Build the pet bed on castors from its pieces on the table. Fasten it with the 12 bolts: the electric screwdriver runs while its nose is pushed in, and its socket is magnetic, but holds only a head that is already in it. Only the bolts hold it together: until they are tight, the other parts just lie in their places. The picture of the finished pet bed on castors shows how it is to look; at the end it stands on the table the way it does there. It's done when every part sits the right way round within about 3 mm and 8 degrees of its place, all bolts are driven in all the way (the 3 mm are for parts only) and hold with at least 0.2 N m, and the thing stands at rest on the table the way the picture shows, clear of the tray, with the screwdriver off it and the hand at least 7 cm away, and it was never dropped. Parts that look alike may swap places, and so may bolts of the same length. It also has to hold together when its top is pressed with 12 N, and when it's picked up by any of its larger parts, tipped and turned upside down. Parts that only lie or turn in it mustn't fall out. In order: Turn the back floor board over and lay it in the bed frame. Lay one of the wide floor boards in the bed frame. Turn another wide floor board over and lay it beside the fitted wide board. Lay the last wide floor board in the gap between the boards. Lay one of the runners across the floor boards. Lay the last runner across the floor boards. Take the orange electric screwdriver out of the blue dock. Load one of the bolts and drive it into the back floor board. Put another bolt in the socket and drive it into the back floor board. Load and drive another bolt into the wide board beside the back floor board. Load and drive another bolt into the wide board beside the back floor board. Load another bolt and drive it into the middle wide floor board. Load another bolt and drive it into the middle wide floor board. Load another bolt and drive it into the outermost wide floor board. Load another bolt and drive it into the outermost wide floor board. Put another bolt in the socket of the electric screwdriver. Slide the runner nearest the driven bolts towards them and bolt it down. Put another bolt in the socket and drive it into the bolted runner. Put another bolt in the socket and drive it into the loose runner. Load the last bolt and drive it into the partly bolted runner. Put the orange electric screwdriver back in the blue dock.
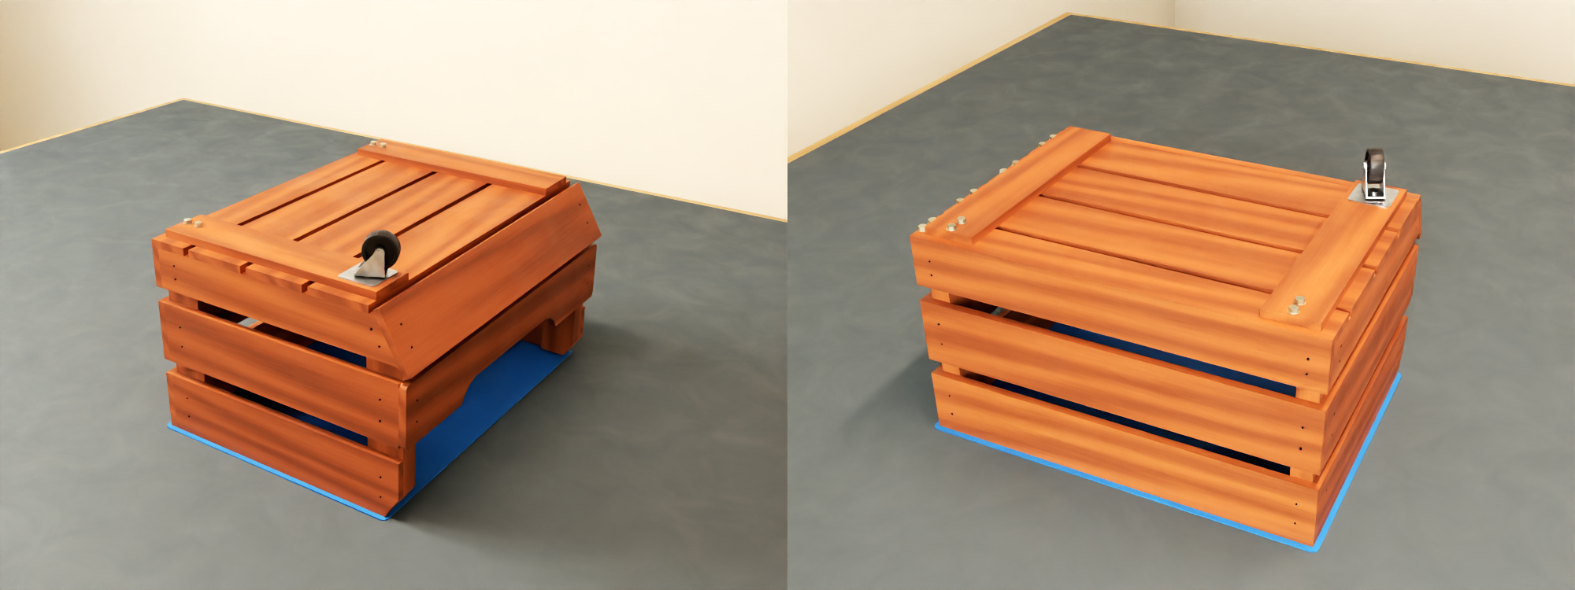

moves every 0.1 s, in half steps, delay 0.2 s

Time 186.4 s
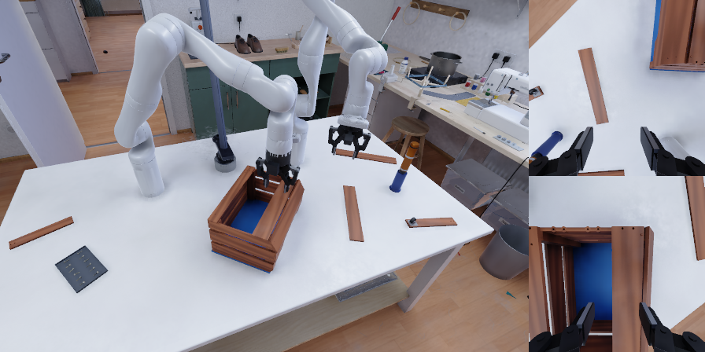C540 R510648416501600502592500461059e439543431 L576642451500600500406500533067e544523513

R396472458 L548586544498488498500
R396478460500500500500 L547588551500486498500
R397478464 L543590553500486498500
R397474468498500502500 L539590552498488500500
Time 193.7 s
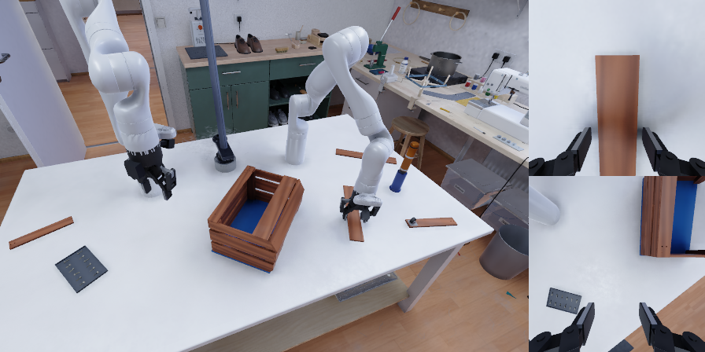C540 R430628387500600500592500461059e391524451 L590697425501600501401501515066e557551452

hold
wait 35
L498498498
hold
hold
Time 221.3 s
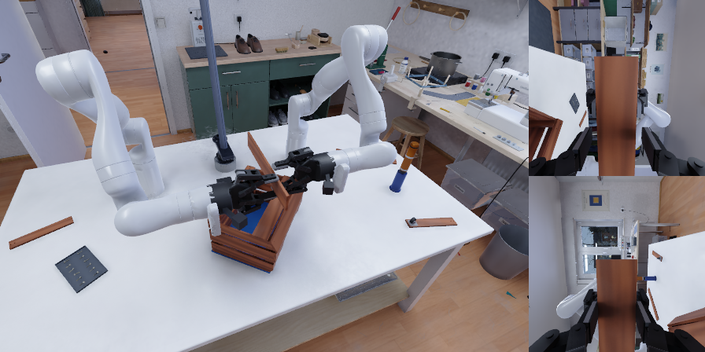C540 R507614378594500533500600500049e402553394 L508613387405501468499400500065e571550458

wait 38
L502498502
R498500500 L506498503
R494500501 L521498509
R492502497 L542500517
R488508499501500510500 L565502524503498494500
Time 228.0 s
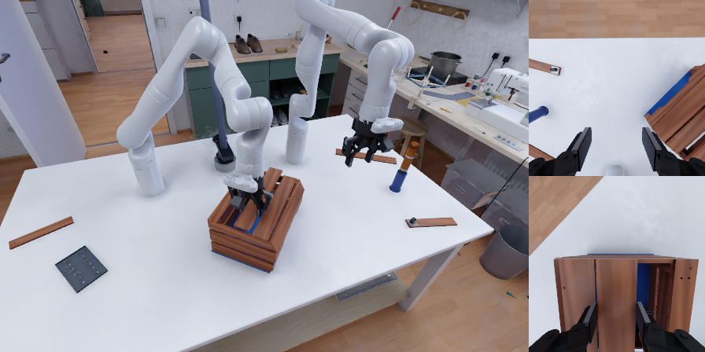C540 R492654394500600500408500539049e460551462 L576627422500600500406500467065e538529489

hold
hold
L500500502
hold
hold
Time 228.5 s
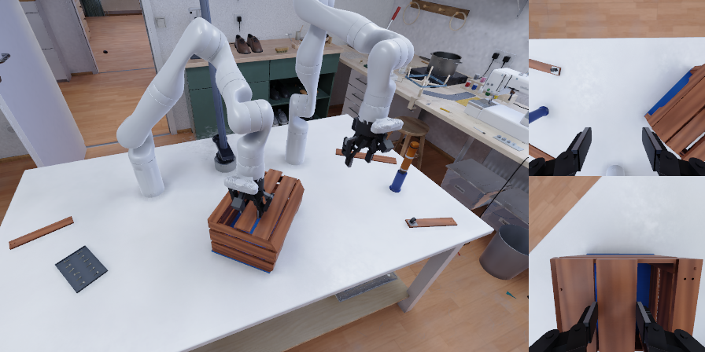C540 R492655395500600500408500539049e460552462 L576627422500600500406500467065e538529489

hold
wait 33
R502502500498500502500
R502504500496500502500
R504506501
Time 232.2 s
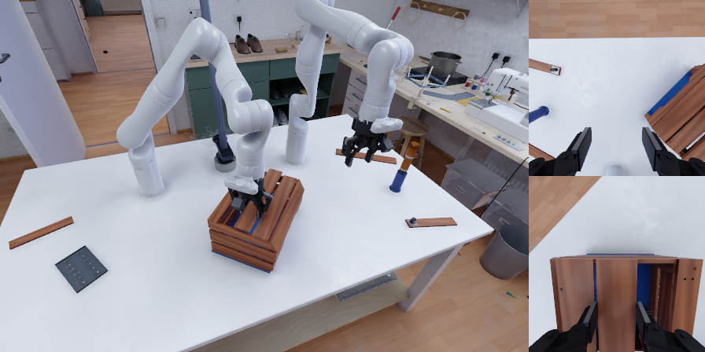C540 R492655394499600500408499539049e460552462 L576627423500600500406500467065e538528489

R502506502498500500500
R502506502
R502506502
hold
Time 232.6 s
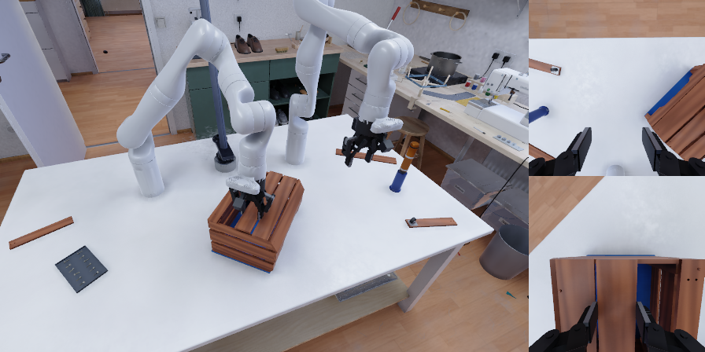C540 R493656395498600498408499539049e461553464 L576627423500600500406500467065e538528489

hold
hold
hold
hold
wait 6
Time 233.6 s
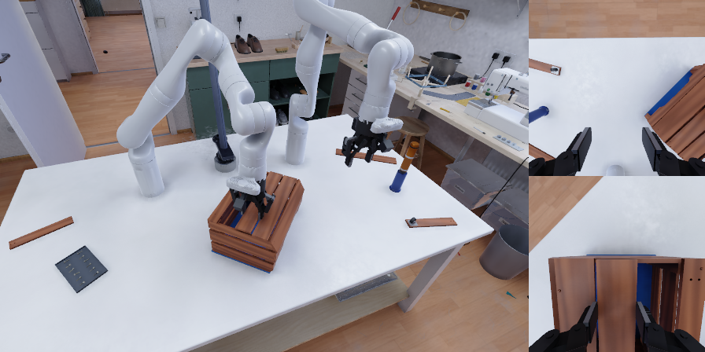C540 R493656395498600498408499539049e461553463 L576627423500600500406500467065e538528489

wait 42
R500500500500500500514
R500500500500500500510
hold
hold
hold
hold
hold
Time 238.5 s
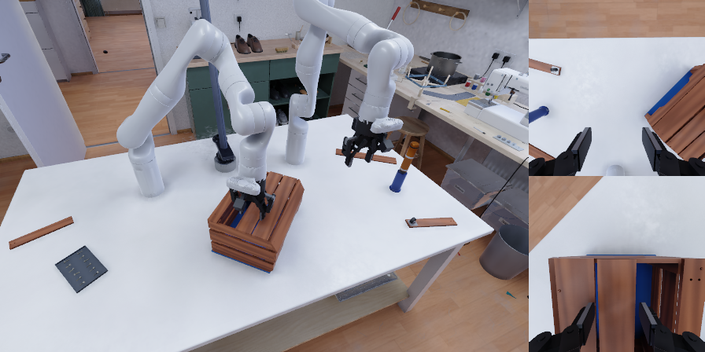C540 R493656395498600498408499539059e461553463 L576627423500600500406500467065e538528489

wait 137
R500496500 L504502501500496500500
R500492500 L509504507500490500500
R494480499 L525504523502474500500e496500502
R486468498 L541504541500454500500
R471458492 L551504554500436500500
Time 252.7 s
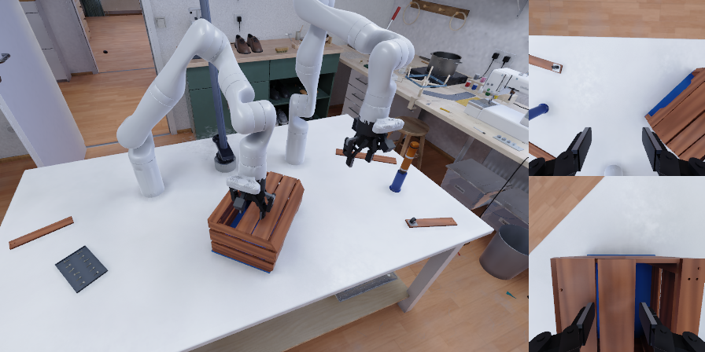C540 R492655395498600498408499539059e460552464 L579628425500600500409500458065e538528489

R451456482 L556506560500426500500
R434458474 L558504563500424500500
R424462471 L563500567500422500500
R418466470502500500500 L565500567500418500500e504498503
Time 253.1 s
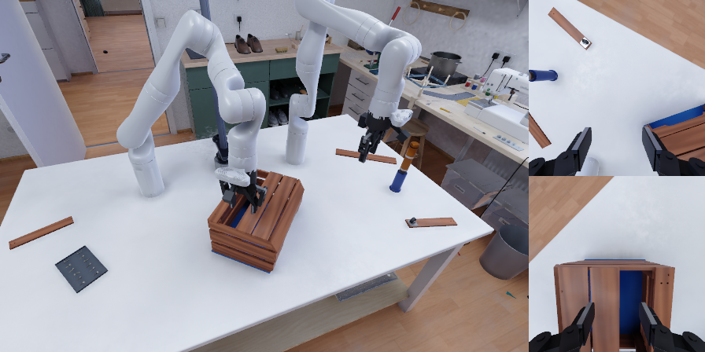C540 R483645391499600498408500539059e453546462 L590629437500600500442500419065e539527493

R409464467 L565504567502416500500
R403462468 L565506569502416500500
R405462465500500500500 L565508569502416500500
R405462463502500500500 L565506569500416498500
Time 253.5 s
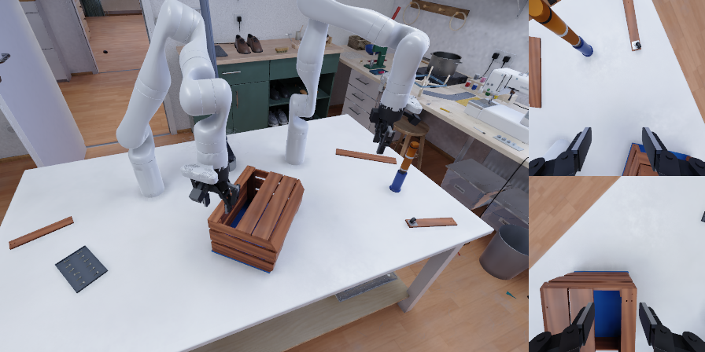C540 R464637385499600498408500538059e442538458 L604629452499600500501500400065e541527492

R405462461e459482475 L565504569500416498500e516512464
R407466465 L567502568500416500500
R422472471 L565502569502416500500
R441482479 L565504571502416500500
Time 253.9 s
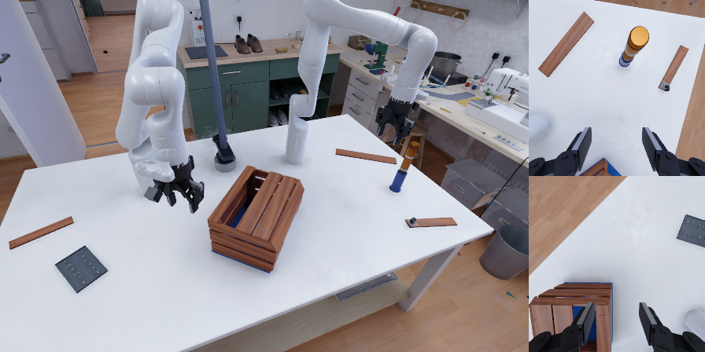C540 R443630377500600499408500538059e432533453 L618630466500600499560500420065e545530485

R466490488500500500500 L565508569500416500500
R485498494 L567516568500420500500
L565526567500426500500
R498500500 L558540559500432500500
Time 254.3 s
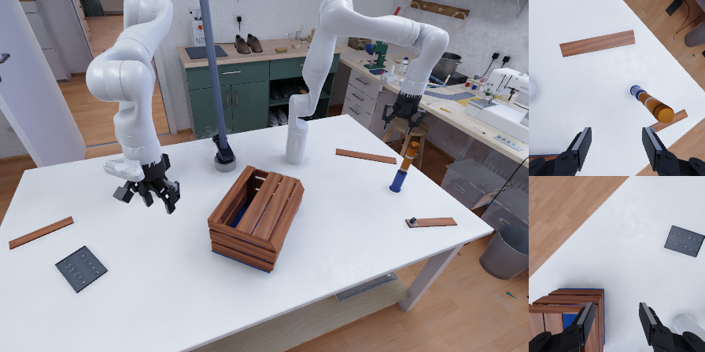C540 R435627374500600499408501538059e428532451 L633632481500600500596500471065e556535474

L549550550500440498500
R500500500 L540558545500446498500e566544464
L536566544500448500500
L535570542500450500500
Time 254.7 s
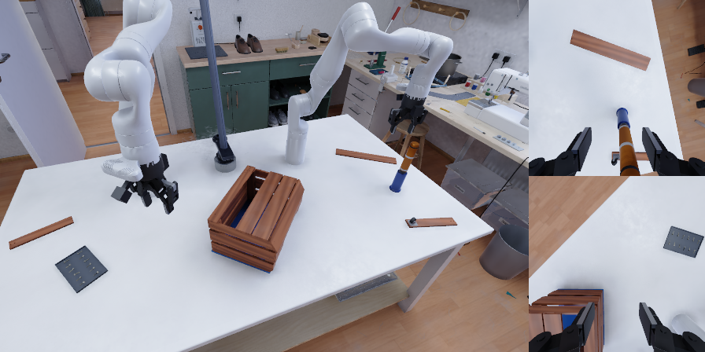C540 R434627374500600499408500538059e428532451 L644642492500600500599500517065e572544465

L539570539500450498500
L541568541500450498500
L541566541500450500500
L542564543500450500500
